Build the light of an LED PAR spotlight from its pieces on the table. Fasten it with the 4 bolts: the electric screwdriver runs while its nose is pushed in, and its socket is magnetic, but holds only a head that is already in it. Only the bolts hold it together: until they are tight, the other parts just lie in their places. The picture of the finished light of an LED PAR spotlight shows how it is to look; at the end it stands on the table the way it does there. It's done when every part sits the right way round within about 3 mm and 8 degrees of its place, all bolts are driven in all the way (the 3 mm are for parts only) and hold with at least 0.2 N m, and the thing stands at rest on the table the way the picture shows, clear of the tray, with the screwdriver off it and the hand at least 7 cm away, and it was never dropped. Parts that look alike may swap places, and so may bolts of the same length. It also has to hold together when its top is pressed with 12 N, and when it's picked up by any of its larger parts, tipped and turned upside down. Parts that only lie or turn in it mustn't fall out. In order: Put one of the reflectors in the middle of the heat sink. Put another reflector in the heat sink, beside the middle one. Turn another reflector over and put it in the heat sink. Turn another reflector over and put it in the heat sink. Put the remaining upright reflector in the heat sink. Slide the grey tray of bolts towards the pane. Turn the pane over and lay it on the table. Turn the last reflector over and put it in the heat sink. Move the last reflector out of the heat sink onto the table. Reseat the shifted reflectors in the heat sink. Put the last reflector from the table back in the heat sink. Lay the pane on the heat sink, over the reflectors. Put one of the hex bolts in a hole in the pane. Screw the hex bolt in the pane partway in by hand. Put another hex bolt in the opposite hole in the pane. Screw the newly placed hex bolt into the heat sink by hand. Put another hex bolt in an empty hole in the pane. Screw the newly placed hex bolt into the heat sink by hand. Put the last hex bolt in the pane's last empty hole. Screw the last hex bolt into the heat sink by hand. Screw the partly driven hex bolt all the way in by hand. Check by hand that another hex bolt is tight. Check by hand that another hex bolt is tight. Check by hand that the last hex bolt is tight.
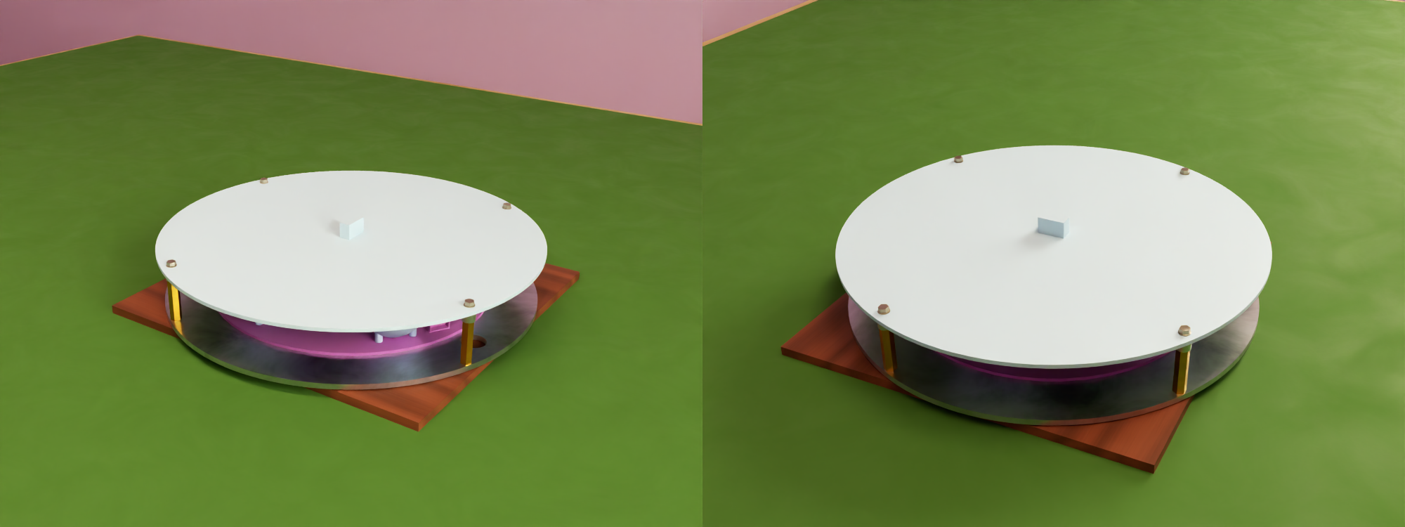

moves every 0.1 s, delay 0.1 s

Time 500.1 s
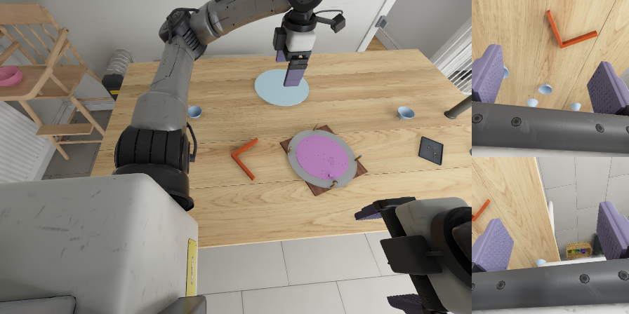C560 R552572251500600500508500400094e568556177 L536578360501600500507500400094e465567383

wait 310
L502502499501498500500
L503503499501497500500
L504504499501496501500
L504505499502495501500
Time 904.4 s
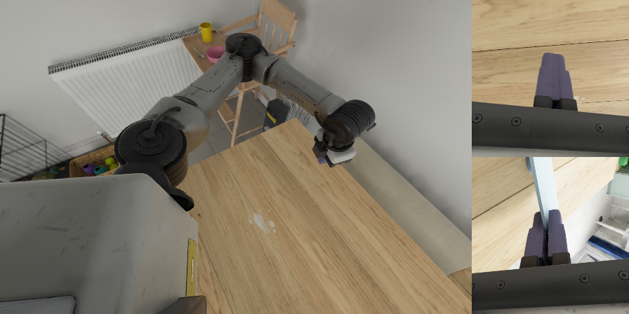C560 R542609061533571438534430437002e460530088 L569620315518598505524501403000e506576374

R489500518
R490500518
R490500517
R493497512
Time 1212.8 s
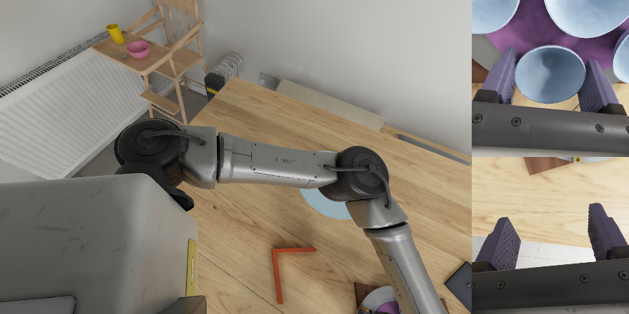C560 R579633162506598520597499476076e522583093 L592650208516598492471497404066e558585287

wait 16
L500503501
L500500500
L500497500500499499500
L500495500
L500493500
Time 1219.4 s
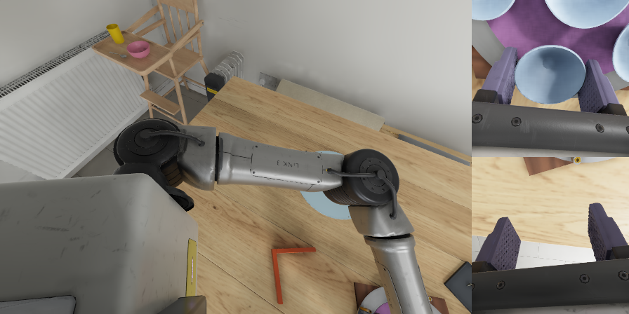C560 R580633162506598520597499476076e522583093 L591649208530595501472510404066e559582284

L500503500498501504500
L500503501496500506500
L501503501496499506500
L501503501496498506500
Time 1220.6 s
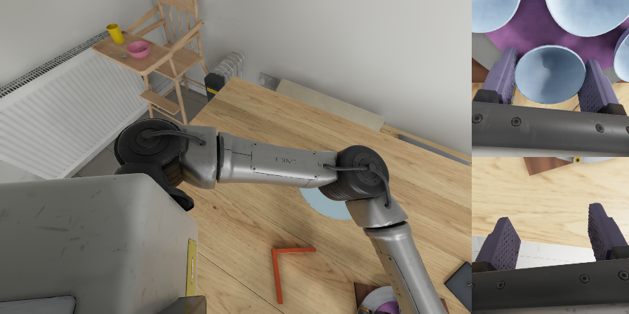C560 R580633162506598520597499476076e522583093 L592650209516598492472497404066e558585288

hold
L500504500
hold
hold
L499504500500500499500
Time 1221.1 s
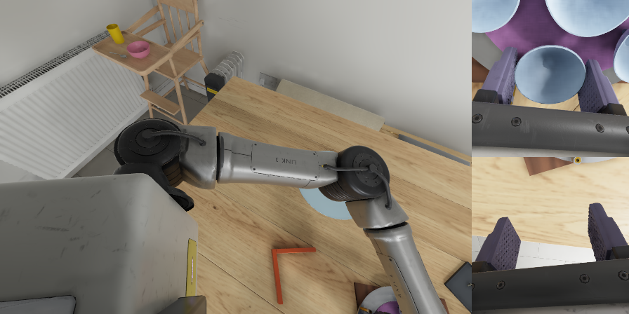C560 R580633162506598520597499476076e522583093 L592650208516598492471497404066e558585287

hold
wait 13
L499503500
L500500500
L500497500
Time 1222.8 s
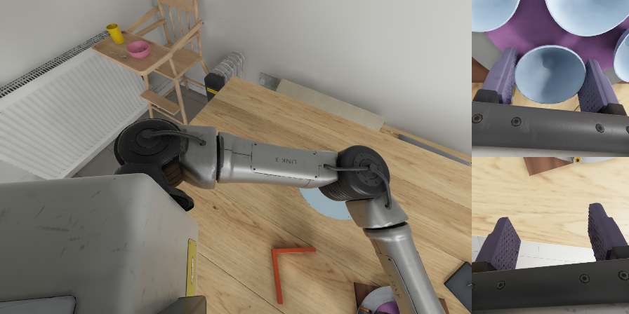C560 R580633162506598520597499476076e522583093 L592650208517598492471498404066e558585287

L500495500501500500500
L500494500
L500495499
hold
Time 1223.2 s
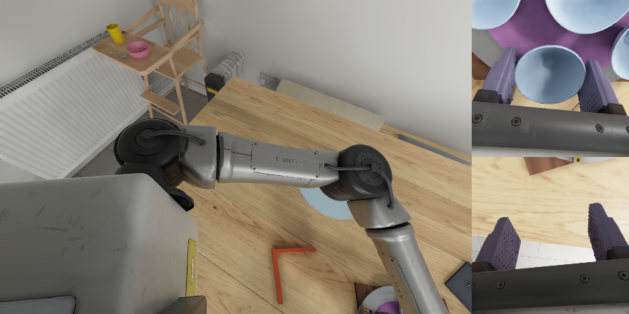C560 R580633162506598520597499476076e523582093 L592648208517598493471499404066e559583287

L500498500
hold
hold
hold
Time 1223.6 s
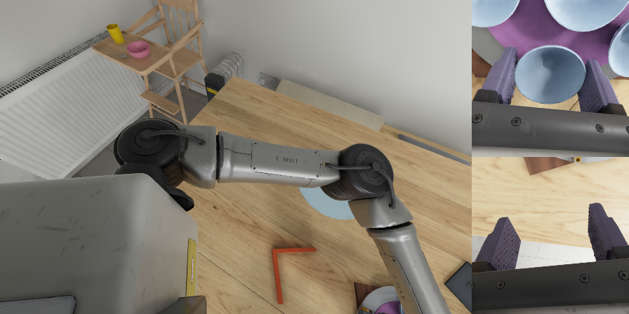C560 R579633162506598520597499476076e523582093 L592647208517598493471499404066e559583287

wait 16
L500501500500500499500
L500501500502500495500
L499502500505500491500
L499501499506500490500
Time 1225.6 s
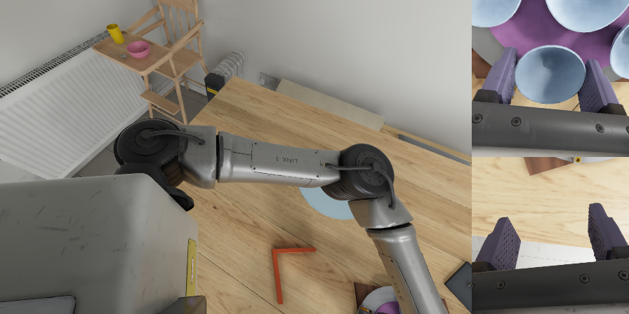C560 R580633162506598520597499476076e523582093 L592648208524597496471503404066e559582286

L499502500505500491500
L499502500
L500503500
L500503500e499506500
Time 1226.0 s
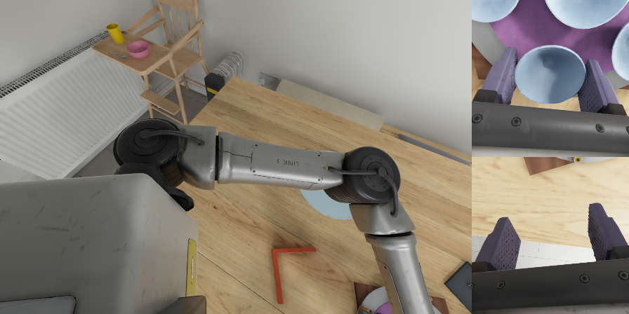C560 R579633162506598520597499476076e523582093 L592649208531595501472510405066e559581284

L500503500
L501502499
L501501499
L499501501
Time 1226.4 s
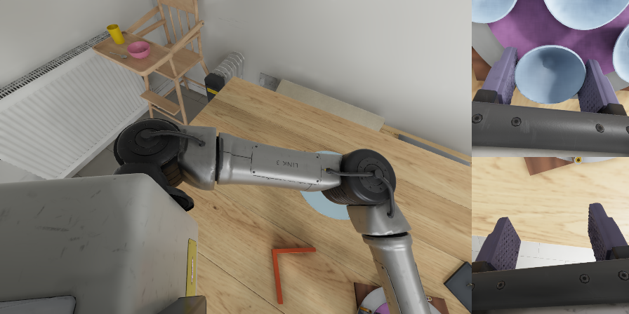C560 R579634162506598520597499476076e523583093 L592650208531595501472510405066e559583284

hold
L499501499
L499501498
L498501499
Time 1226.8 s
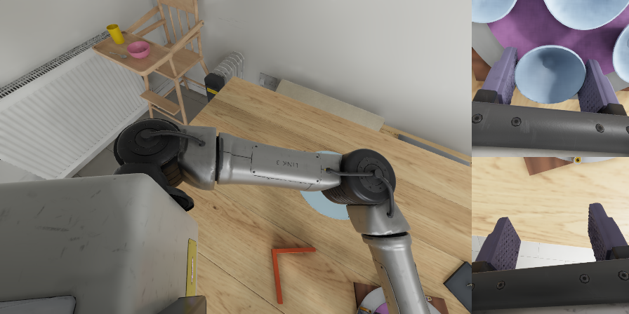C560 R580633162506598520597499476076e523583093 L592650208531595501472510405066e559583284

L498501500
L499501499
L499501498
L498501500
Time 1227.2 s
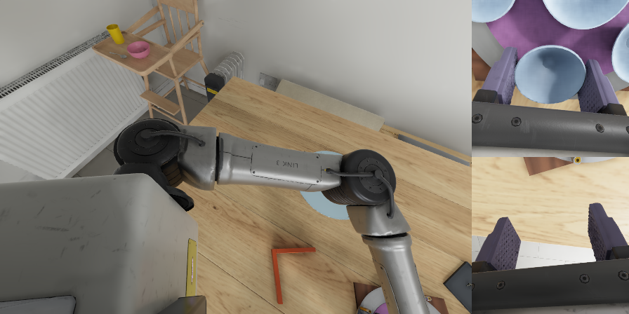C560 R580633162506598520597499476076e522583093 L591650208531595501472510405066e559583284

hold
L499502501499500502500
L500502500498500503500
L500502501497500505500
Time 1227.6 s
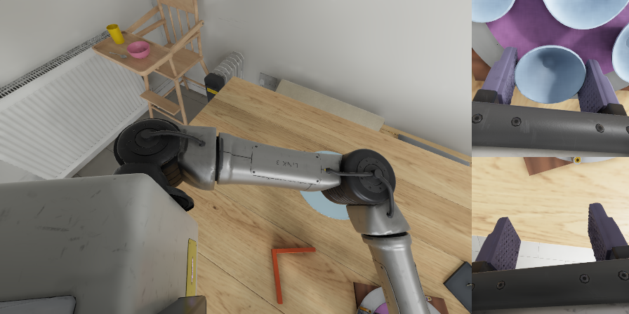C560 R580633162506598520597499476076e522583093 L591650208530595499472508404066e559583285

L501502501496499506500
L501502501496499507500
L501502501496498506500
L500503501497497506500
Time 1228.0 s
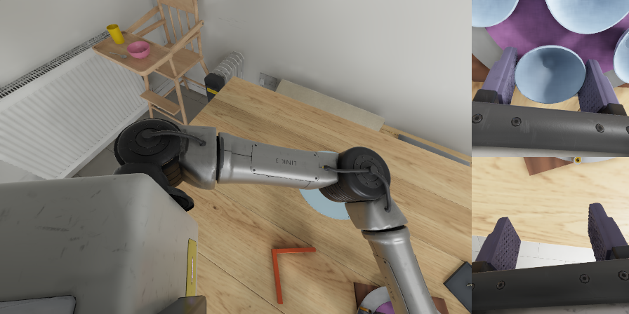C560 R580633162506598520597499476076e522583093 L592650208521598494473500404066e558585287

L500503501498499504500
L501503500498504503500
L501503500499506501500
L500503500499500501500
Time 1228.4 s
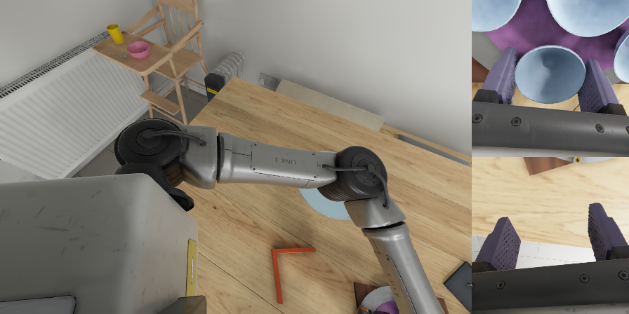C560 R580633162506598520597499476076e523583093 L592650208516598491470496405066e558586288

L498503500500496500500
L499503500500499499500
L499503500501502499500
hold
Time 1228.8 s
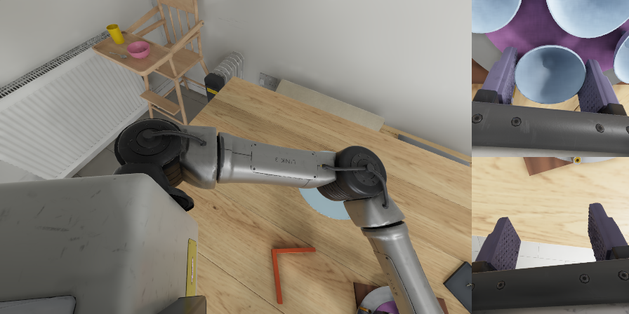C560 R580633162506598520597499476076e522583093 L592651208517598491471497404066e558586288

L499503500501500500500
hold
hold
hold
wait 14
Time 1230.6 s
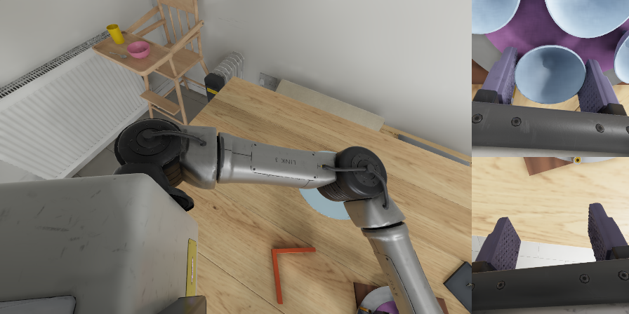C560 R580633162506598520597499476076e522583093 L592651208518598492471497404066e558586287

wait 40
L499503501500499500514
L499503501500499500510
L499503500500500500500
hold
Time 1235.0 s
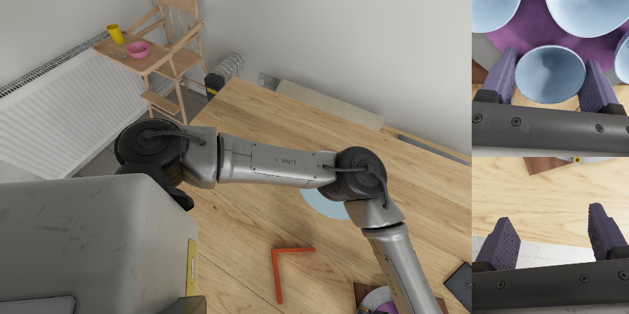C560 R580633162506598520597499476076e522583093 L592651209518598492471498404066e558586288

hold
hold
L501497500
L500489501
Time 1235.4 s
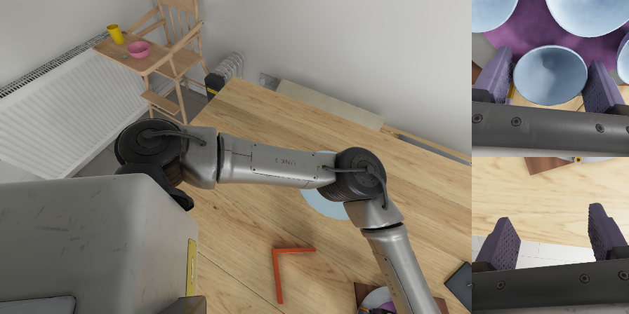C560 R579633162506598520597499476076e523583093 L592651208518598492471498404076e558586287

L500480501
L500476501
L500477500
L500483500
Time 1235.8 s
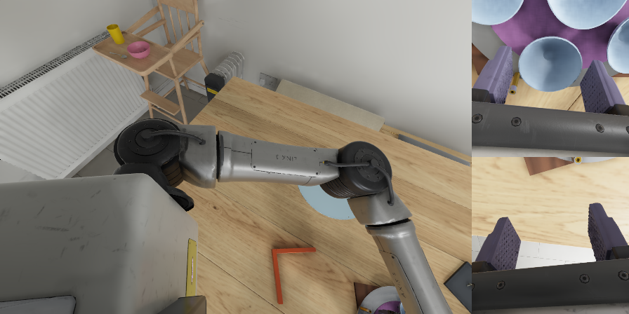C560 R580633162506598520597499476076e522583093 L592644209518598492471498404076e559581289

L501488500
L500493500
L500494500
L500495499
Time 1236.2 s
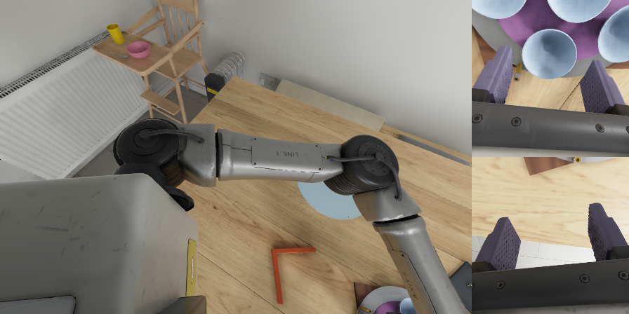C560 R580633162506598520597499476076e523583093 L592639209518598492471498404076e559579289

L500496499
L500498500
L500499500
hold
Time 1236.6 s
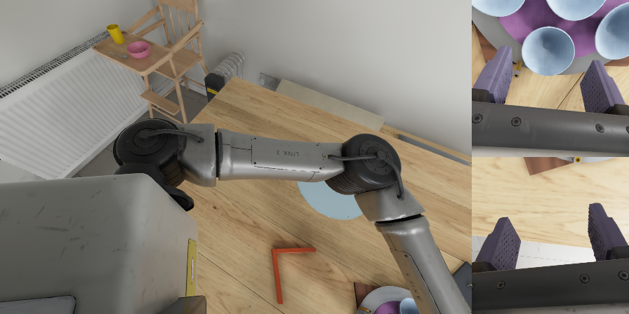C560 R579633162506598520597499476076e523583093 L592638209518598492471498404076e559578289

hold
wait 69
L501500501500499501500
L506498506501497502500
L513495512501494504500
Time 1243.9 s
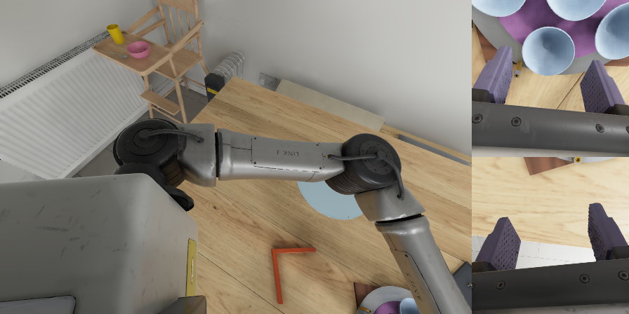C560 R579633162506598520597499476076e523583093 L592638209517598492472497404076e559578289

L521491520502491506500
L526490526502488507500
L528490528502487508500
L527491527503487508500
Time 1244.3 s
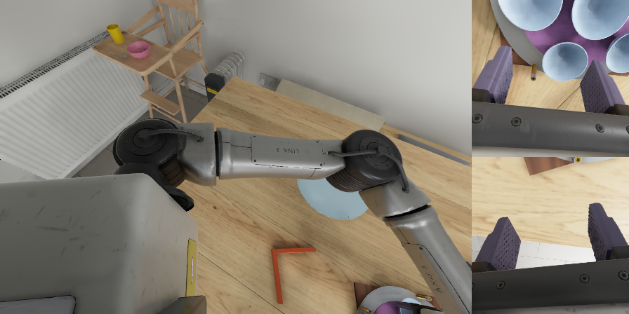C560 R580633162506598520597499476076e523583093 L601634218509600497486498401076e560577291

L522492521503490506500
L515495514502493504500
L508498508501496502500
hold
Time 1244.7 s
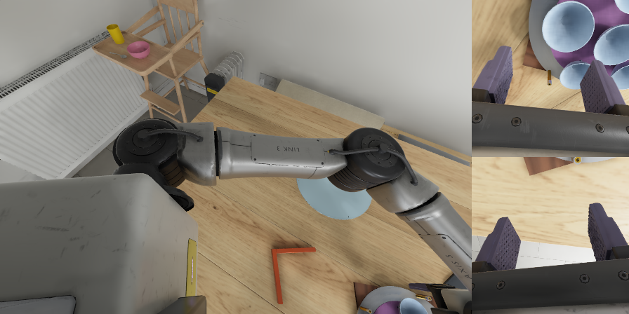C560 R579633162506598520597499476076e523583093 L609631226501600501499501400076e560576290

hold
hold
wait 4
B500500498
B500499486
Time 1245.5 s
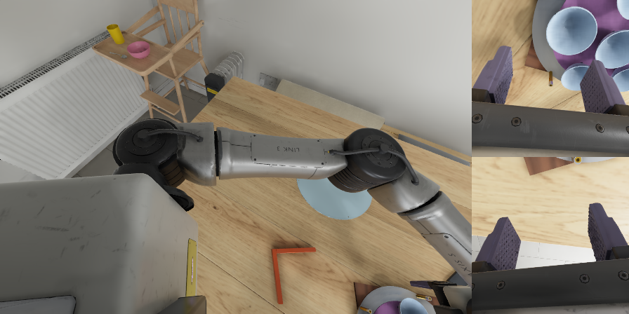C560 R579633162506598520597499476076e522583093 L610631226501600501500501400076e560576290

B499499468
B498498453
B498497449
B499498455
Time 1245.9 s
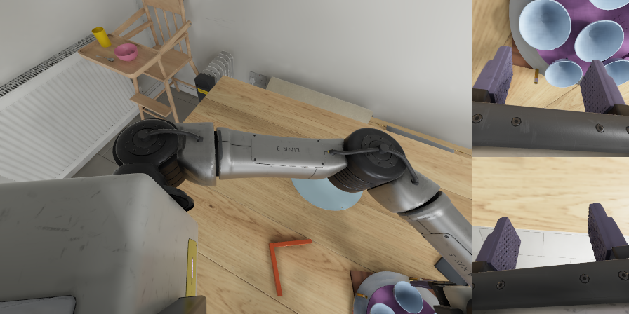C560 R579634162506598520597500476076e520583091 L610631226501600501500501400076e561576288

B499499472
hold
hold
hold
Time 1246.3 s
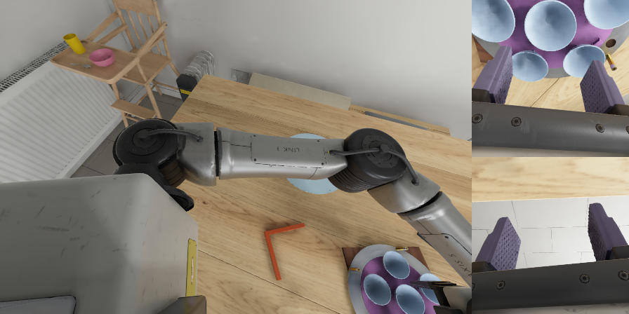C560 R579633162506598521597499476076e523583093 L610631226501600501500501400076e560575290

hold
hold
hold
hold
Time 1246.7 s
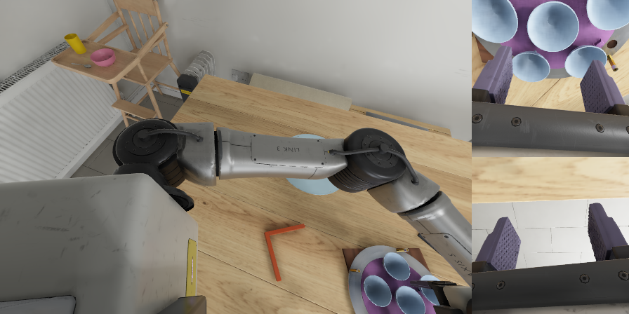C560 R579633162506598520597499476076e523583093 L610631226501600501500501400076e560576290

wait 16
L500500500500500500460
L500499500500500500460
L500499499500500500460
hold
hold
hold
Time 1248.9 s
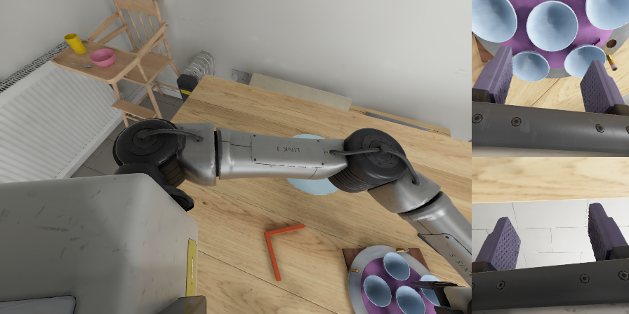C560 R579633162506598520597499476076e523583093 L610631226501600501500501400076e560575290

hold
L500500500500500500460
L500500500500500500462
hold
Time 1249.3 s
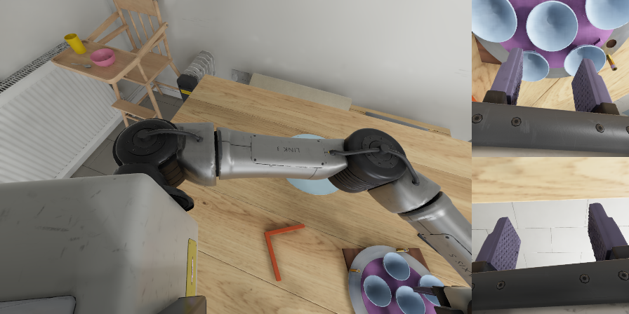C560 R579633162506598520597499476076e523583093 L610631226501600501500501400047e560575290

hold
hold
hold
hold
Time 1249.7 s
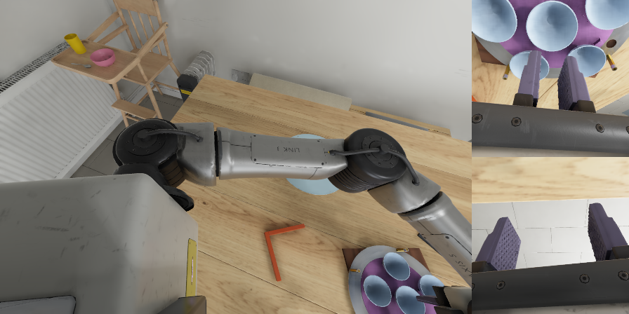C560 R579633162506598520597499476076e523583093 L610631226501600501500501400022e560575290

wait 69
L499500503
L494498511500498500500
L488497521500495500500
L481496531500493501500
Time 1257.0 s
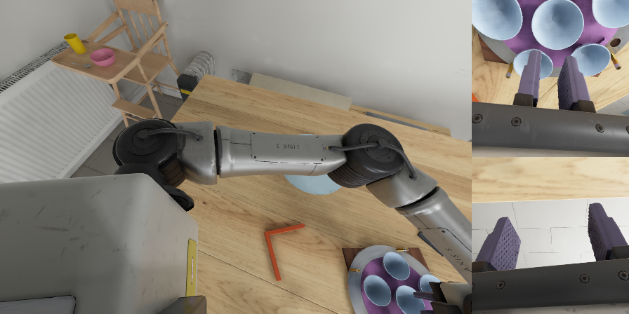C560 R580633162506598520597499476076e522583093 L607630230501600501503501400022e559575296

L476496538500492501500
L473495542500491500500
L472495543500491500500
L472495544500491501500
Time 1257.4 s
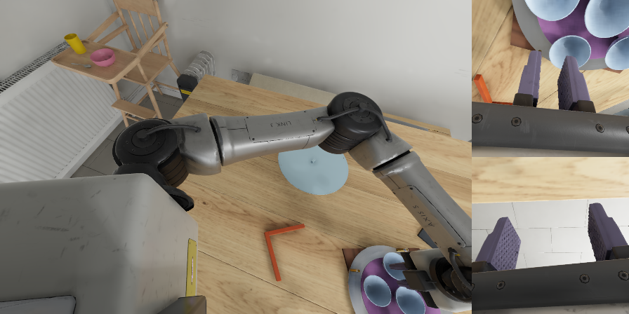C560 R579633162506598521597499476076e522583093 L597628246501600501515501401022e556573317

L471496543500490501500
L471497543500490501500
L471497543500490500500
L472496543500491500500
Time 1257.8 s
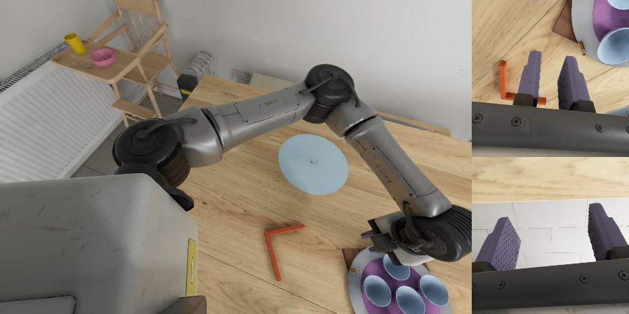C560 R579633162506598520597499476076e523583093 L585627264501600501529500404022e547572336

L473496543500491501500
L473496544501491501500
L472496545501490501500
L471496546500490501500e462494539
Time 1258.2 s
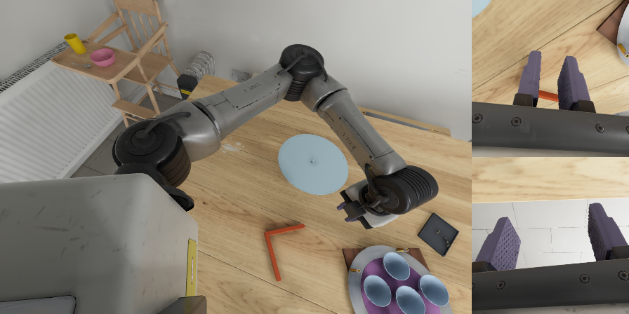C560 R579633162506598520597499476076e522583093 L574625282501600501541501409022e534571354

L470496546500490501500
L471496545500491500500
L472497544500491500500
L474496543500491500500
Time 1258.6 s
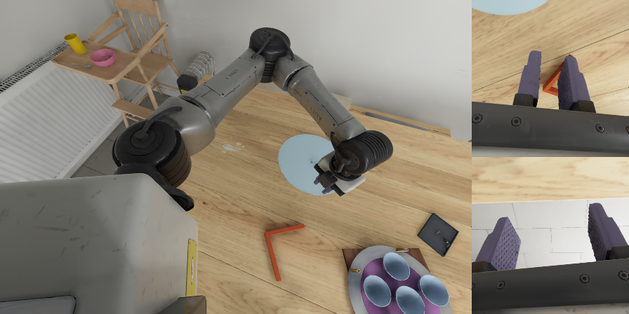C560 R579634162506598520597499476076e523583093 L562624301501600501553500415022e516569369

L476495540500491501500
L481496531500493501500
L487497522501495500500
L494499511501498500500
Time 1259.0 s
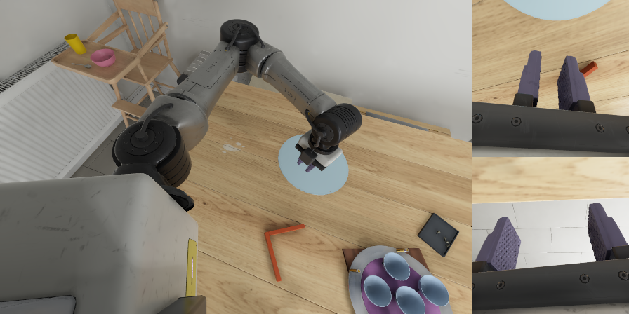C560 R579634162506598520597499476076e523583093 L554622315500600501562501421022e501569377

hold
L500500500
hold
hold
hold
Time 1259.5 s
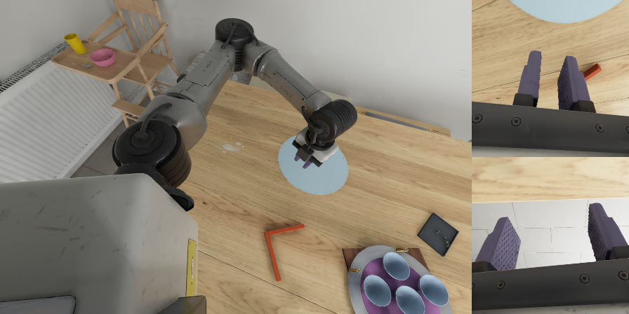C560 R580634162506598520597499476076e523583093 L553622316500600502562501421022e500569377

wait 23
L503503502
L508509506
L515517511
L521524515
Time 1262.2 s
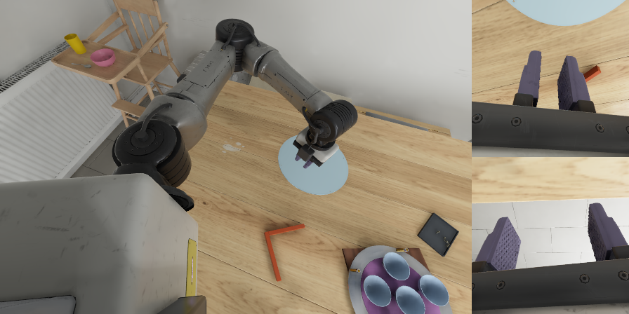C560 R579634162506598520597499476076e523583093 L555624317500600501562501421022e500570377

L525529519e508506497
L527531521
L529531523
L529532523
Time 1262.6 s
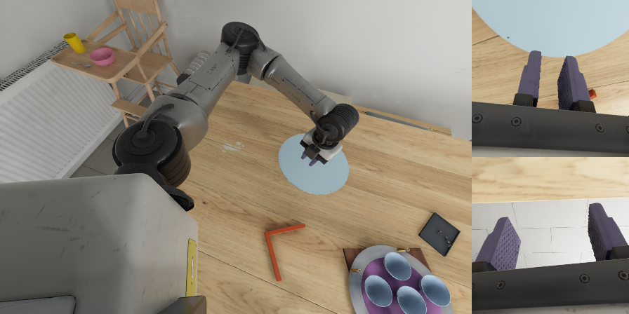C560 R579632162506598520597499476076e523582093 L566635325500600501562501421022e504572375

L527533522
L522530517
L516526512
L509520506
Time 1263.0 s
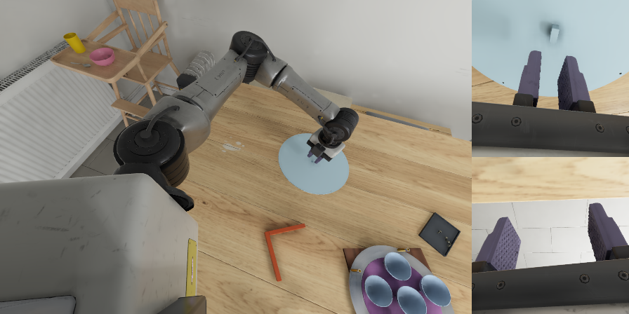C560 R579632162506598520597499476076e523582093 L576648333500600501562501421022e509577372

L504515503
L501511501
L501508500
L500506499
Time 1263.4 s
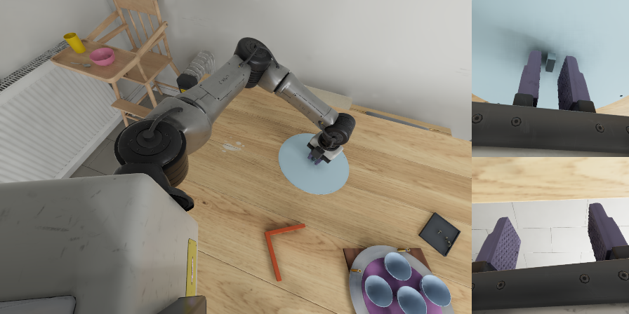C560 R579632162506598520597499476076e523582093 L578654335500600501562501421022e511579371

L500505500
L500503500
L500502500
hold
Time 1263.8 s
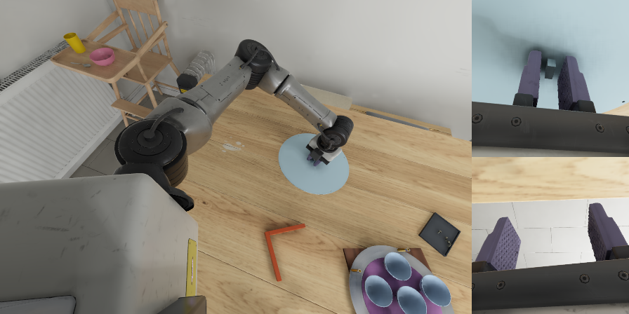C560 R579632162506598520597499476076e523582093 L578656334500600501562501421022e511580371

L500501500500500500478
L500500500
hold
hold
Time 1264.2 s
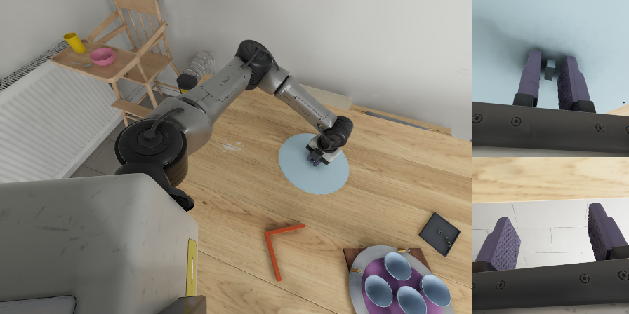C560 R579632162506598520597499476076e523582093 L578656334500600501562501421015e511580371

hold
hold
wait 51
L500495500
L500486500
